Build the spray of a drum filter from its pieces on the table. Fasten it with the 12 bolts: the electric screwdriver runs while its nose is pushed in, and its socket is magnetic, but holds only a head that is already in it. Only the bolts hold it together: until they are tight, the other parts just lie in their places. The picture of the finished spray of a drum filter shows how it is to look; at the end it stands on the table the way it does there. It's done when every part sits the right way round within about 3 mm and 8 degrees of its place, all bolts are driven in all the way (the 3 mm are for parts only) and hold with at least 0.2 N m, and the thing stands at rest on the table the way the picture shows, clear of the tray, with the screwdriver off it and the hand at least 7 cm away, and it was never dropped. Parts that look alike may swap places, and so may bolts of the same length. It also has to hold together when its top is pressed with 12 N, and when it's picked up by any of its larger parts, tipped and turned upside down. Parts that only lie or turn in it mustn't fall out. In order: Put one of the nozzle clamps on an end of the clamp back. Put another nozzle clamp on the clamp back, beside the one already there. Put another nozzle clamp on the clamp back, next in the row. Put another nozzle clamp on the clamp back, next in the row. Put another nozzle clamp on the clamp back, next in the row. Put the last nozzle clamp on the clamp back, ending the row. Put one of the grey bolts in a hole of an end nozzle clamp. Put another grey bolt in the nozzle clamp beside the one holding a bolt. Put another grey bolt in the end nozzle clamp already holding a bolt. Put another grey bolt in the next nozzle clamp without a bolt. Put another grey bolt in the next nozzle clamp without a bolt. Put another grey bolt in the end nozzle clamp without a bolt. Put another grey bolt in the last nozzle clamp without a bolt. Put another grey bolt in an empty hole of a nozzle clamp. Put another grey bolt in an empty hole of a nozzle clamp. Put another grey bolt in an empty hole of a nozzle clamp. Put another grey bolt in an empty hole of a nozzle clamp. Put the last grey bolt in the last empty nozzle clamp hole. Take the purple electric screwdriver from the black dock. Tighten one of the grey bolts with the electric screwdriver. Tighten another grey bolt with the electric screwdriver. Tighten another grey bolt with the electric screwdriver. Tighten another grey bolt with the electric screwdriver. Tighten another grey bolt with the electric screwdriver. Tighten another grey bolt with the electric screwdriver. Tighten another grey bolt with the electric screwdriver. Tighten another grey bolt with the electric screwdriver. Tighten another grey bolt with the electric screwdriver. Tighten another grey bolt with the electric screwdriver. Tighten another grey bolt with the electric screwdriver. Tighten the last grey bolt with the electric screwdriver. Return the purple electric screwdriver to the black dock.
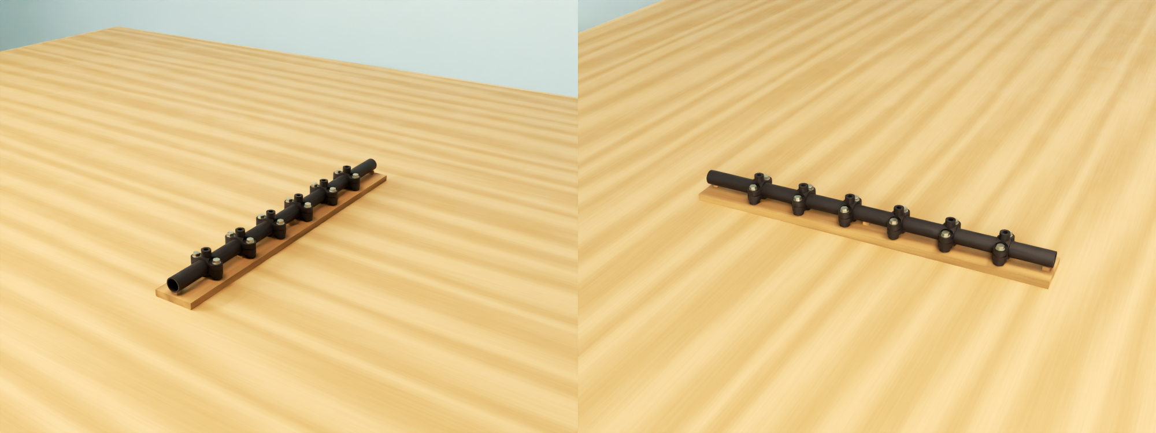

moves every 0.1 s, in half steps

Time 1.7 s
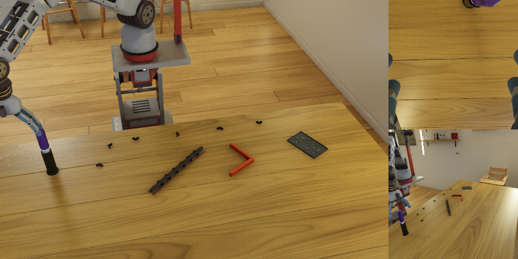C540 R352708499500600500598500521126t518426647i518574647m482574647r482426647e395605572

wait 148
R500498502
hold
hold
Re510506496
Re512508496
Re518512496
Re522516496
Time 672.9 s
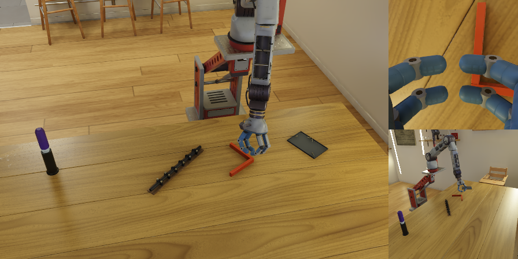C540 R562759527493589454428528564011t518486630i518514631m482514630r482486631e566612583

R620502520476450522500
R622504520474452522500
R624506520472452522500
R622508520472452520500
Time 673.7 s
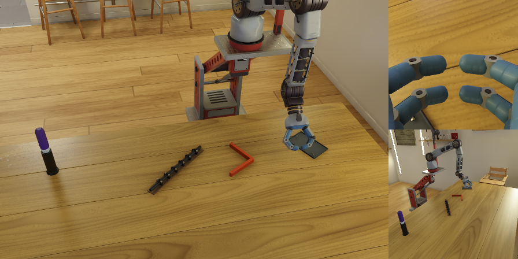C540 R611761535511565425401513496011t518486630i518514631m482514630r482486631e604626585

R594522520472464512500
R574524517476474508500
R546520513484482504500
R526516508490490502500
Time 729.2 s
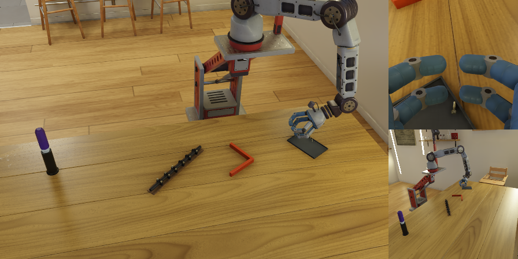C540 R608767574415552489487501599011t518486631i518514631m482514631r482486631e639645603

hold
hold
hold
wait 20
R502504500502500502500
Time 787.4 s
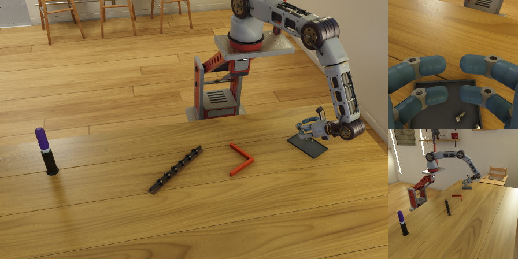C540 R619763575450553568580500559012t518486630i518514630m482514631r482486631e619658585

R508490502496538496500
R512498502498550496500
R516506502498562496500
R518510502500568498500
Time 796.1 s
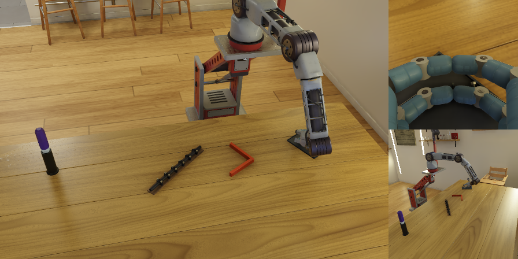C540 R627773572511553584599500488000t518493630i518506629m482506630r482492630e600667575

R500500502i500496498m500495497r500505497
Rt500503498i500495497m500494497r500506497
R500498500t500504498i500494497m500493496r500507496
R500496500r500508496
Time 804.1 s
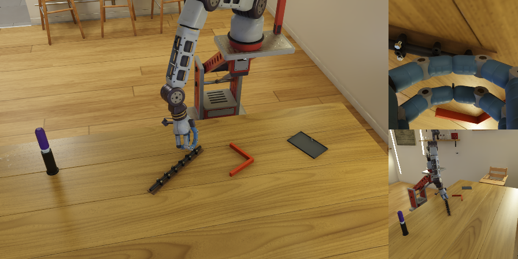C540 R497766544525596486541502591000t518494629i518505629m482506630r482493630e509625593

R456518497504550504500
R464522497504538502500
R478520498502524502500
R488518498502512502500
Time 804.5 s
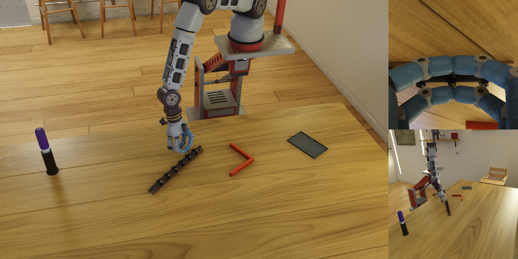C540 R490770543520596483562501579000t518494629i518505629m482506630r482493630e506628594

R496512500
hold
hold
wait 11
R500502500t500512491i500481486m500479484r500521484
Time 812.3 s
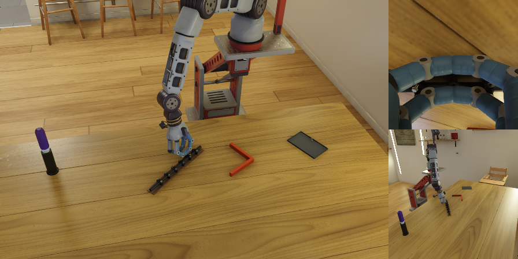C540 R491773543521596483561501580000t518496629i518503629m482503629r482496629e506631593

R498486504t500507496i500489494m500489493r500511493
Ri500490494
Rt500506496m500490494r500510494
Rt500506496i500491494
Rm500491494
Rm500491494r500510494
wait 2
Ri500491495
Rr500509495
hold
Rm500491495
hold
Rt500503497i500494496m500494496r500506496
Rt500497499i500502499m500501498r500499498
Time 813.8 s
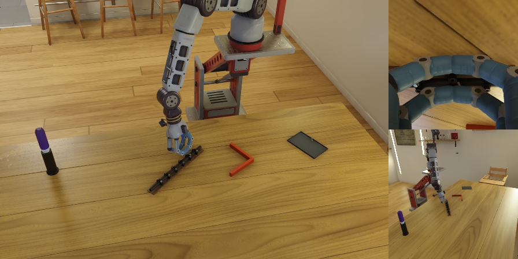C540 R490771543521596484561501580000t518495630i518503630m482504630r482495630e506630593

Rt500492501i500509501m500509500r500492500
Rt500491501i500511501m500510501r500491501
Rt500494501
hold
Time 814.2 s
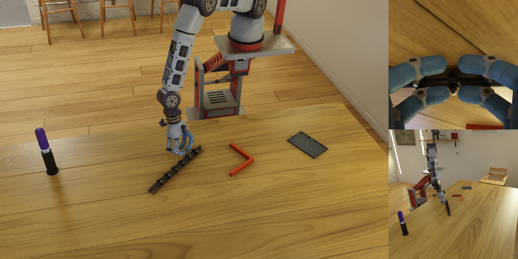C540 R490771543521596484561501580011t518486631i518513630m482513630r482487631e506630593

hold
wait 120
R500496500500498500500
R498492500
R498488498498490504500
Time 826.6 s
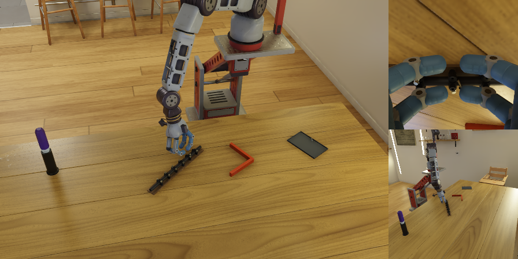C540 R490770543521596484560501580012t518486631i518514630m482514631r482486631e506629593

R500486496496480508500
R502486494494464512500
R502490494494450516500
R502496492494440520500t500496500i500504500m500504500r500496500
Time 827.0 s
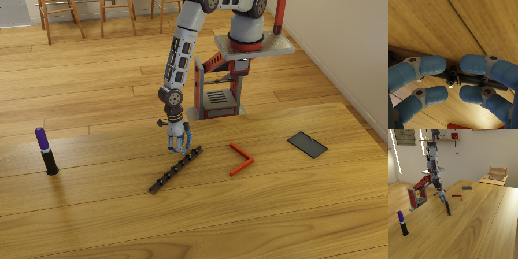C540 R490768542516598485535509593012t518486631i518514630m482514631r482486631e508627593

R504498490494434522500t500493500i500507500m500507500r500493500
R502498490494430520500i500506500
R504498488494430520500
R504500488494430520500
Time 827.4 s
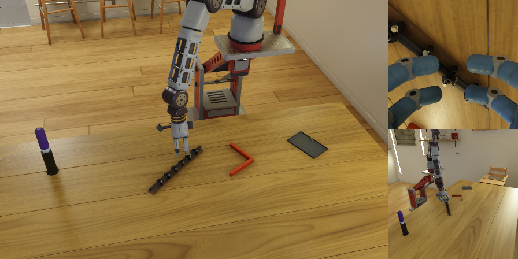C540 R491768540509599486486515598025t518479631i518521630m482520631r482480631e512626591

R508500490496430520500
R508500492496430520500
R512498490496430518500
R512500492498430518500
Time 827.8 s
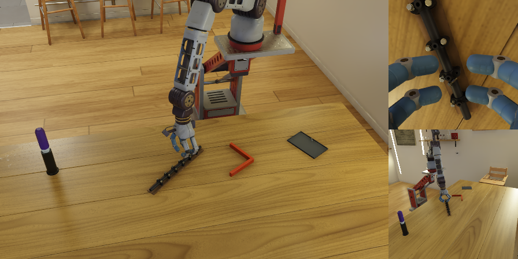C540 R492767537502599486440512579026t518479631i518521630m482521631r482479631e515625590

R512500492498430518500
R514502494498432516500
R514502494498434516500
R514506496500442514500
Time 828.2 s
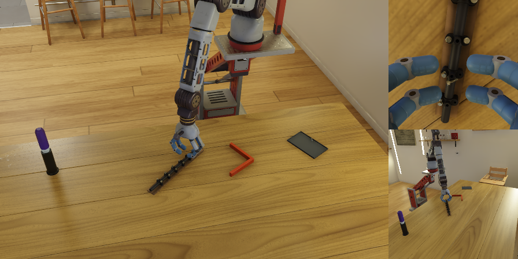C540 R495768536497599485410504542026t518479631i518521630m482521631r482479631e519624588

R512508498500454510500
R508510500500470506500
R504508500500484504500
R502506500500492502500
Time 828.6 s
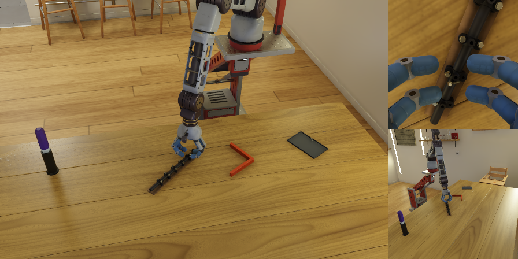C540 R496769536496599484403500524026t518479631i518521630m482521631r482479631e520625587

hold
hold
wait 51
R500502500
R500504500498496496500
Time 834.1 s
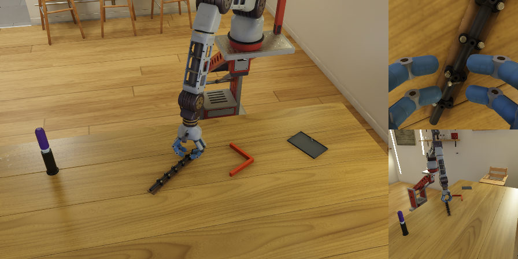C540 R496770536496599484403500524026t518479631i518521630m482521631r482479631e520625587

R500506500498494494500
R498506500496492492500
R500506498496490492500
R498506500496490492500
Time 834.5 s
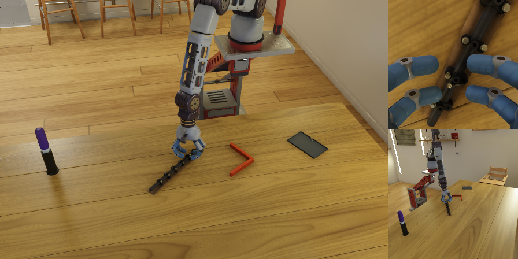C540 R496771536502598482402505518026t518479631i518521630m482521631r482479631e517626588

R500506500498492492500
R498506500
R500506498
hold
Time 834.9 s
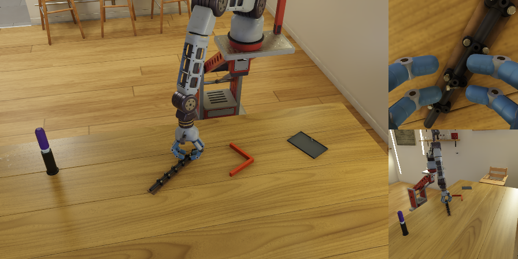C540 R496772536506598481401508515026t518479631i518521630m482521631r482479631e516628588

R500504500
hold
hold
hold
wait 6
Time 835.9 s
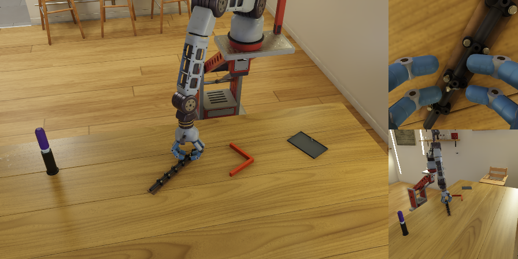C540 R496773536506598481401508515026t518479631i518521630m482521631r482479631e516628588

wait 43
Rt500504500i500497500m500496500r500504500
Rt500506500i500495500m500495500r500505500
Rm500495500r500505500
Rt500503500i500495500m500495500r500505500
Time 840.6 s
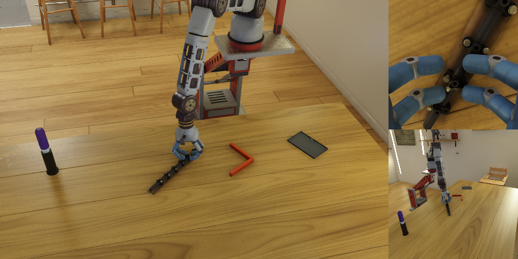C540 R496773536506598481401508515016t518485631i518517630m482516631r482484631e516628588

Rt500502500i500495500m500495500r500505500
Rt500503500i500495500m500495500r500505500
Rt500503500i500495500m500495500r500505500
Rt500504500i500495500m500495500r500505500
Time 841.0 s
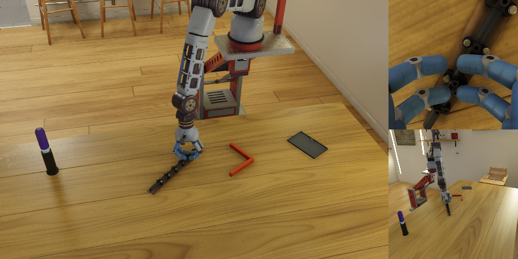C540 R496773536506598481401508515007t518488631i518511631m482510631r482490631e516628588

Rt500504500i500495500m500495500r500505500
Rt500504500i500495500m500495500r500505500
Rt500504500i500495500m500496500r500504500
Rt500504500
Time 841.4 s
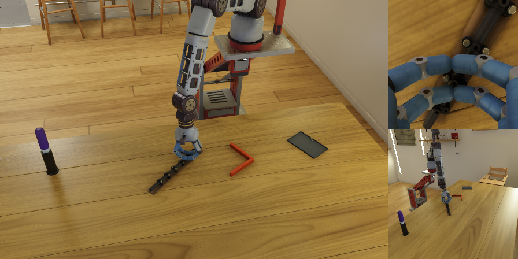C540 R496772536506598481401508515000t518492631i518506631m482507631r482493632e516628588

Rt500501499i500498499m500497498r500503498
Rt500503498i500494497m500493497r500507496
Rt500504497i500492496m500491496r500509495
Ri500493496m500492496
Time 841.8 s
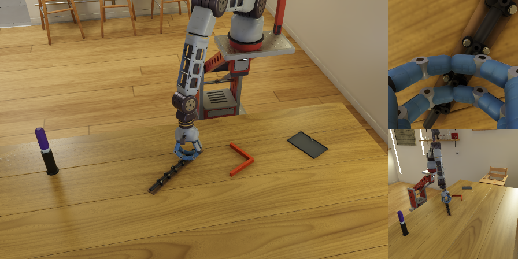C540 R496773536506598481401509515000t518493631i518504631m482506631r482494631e516628588

hold
hold
Rt500504497
hold
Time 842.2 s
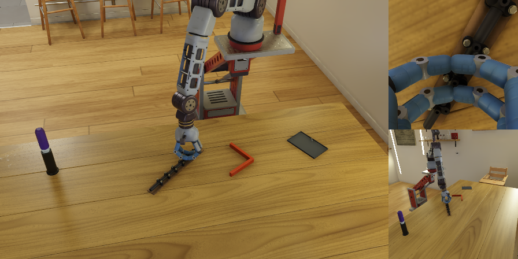C540 R496773536506598481401508515000t518493631i518504631m482506631r482494631e516628588

hold
hold
hold
hold
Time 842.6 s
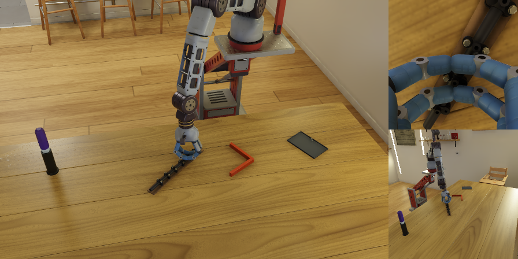C540 R496773536506598481401508515000t518493630i518504631m482506631r482494631e516628588

hold
hold
hold
hold
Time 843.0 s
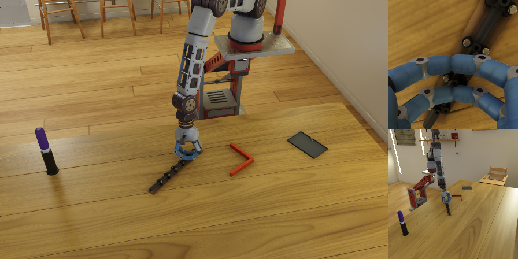C540 R496773536506598481401508515000t518493630i518504631m482506631r482494631e516628588

hold
hold
hold
hold
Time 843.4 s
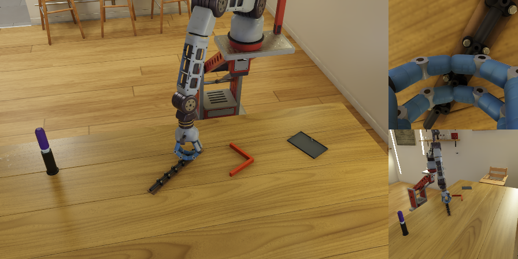C540 R496773536506598481401508515000t518493630i518504631m482506631r482494631e516628588

hold
hold
hold
hold
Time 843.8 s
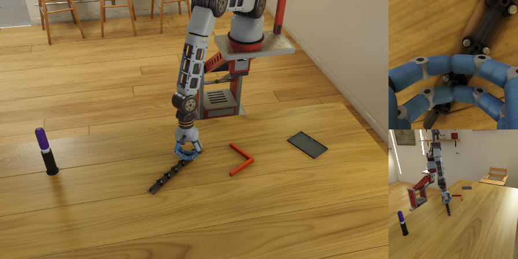C540 R496773536506598481401508515000t518493630i518504631m482506631r482494631e516628588

hold
hold
hold
hold
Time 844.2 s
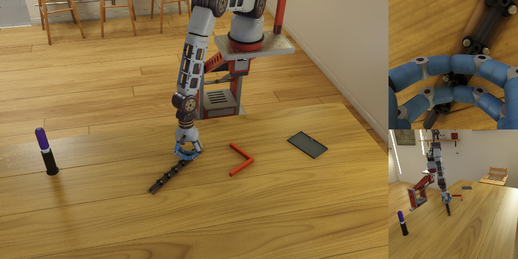C540 R496773536506598481401508515000t518493630i518504631m482506631r482494631e516628588

hold
hold
hold
hold
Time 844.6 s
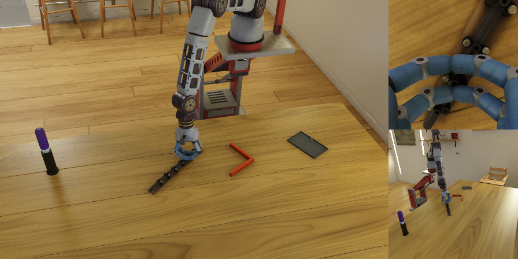C540 R496773536506598481401508515000t518493630i518504631m482506631r482494631e516628588

hold
hold
hold
hold
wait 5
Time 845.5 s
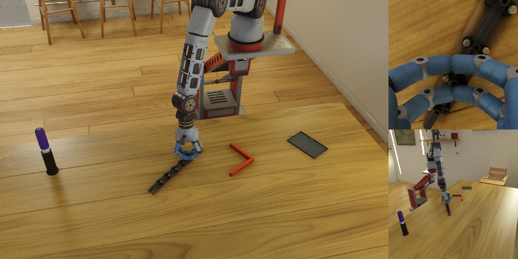C540 R496773536506598481401508515000t518493630i518504631m482506631r482494631e516628588

hold
hold
hold
hold
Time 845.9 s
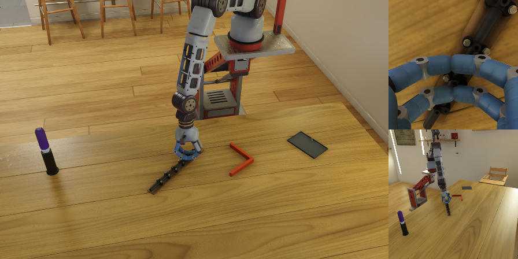C540 R496773536506598481401508515000t518493630i518504631m482506631r482494631e516628588

hold
hold
hold
hold
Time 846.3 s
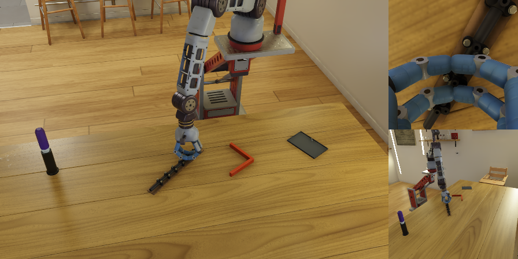C540 R496773536506598481401508515000t518493630i518504631m482506631r482494631e516628588

hold
hold
hold
hold
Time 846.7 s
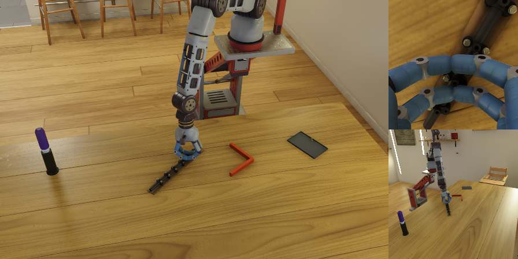C540 R496773536506598481401508515000t518493630i518504631m482506631r482494631e516628588

hold
hold
hold
hold
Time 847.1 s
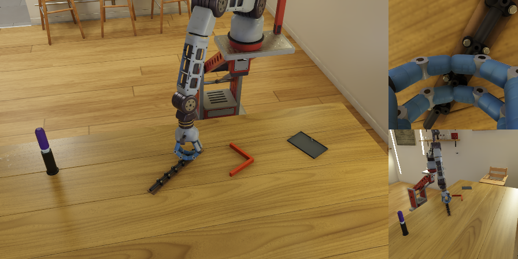C540 R496773536506598481401508515000t518493630i518504631m482506631r482494631e516628588

hold
hold
hold
hold
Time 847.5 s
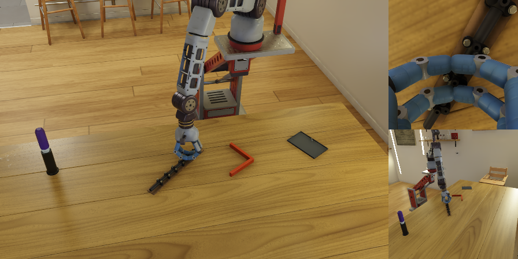C540 R496773536506598481401508515000t518493630i518504631m482506631r482494631e516628588

hold
hold
hold
hold
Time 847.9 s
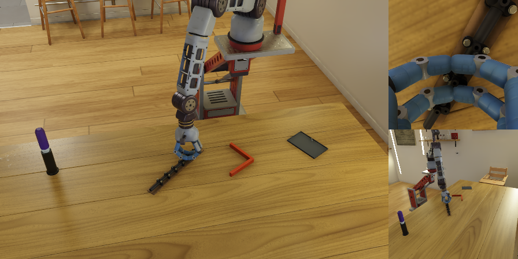C540 R496773536506598481401508515000t518493630i518504631m482506631r482494631e516628588

hold
hold
hold
hold
